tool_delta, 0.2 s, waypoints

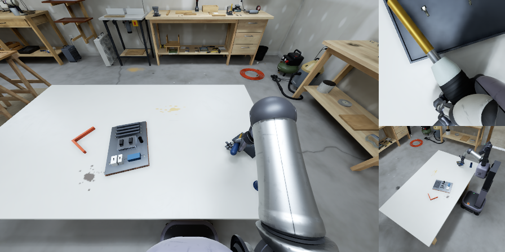R 209 601 390, -80 43 42, 28 88 -38, 0, tips 14 55 98, 17 60 104, 4 32 101, -11 48 102. Base. Head 0 50. Camera 1406, 0 76 65, 100 0 0

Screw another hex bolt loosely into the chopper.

R501501501500501499500t501510494i500493498m500497499r500500500 B500500500
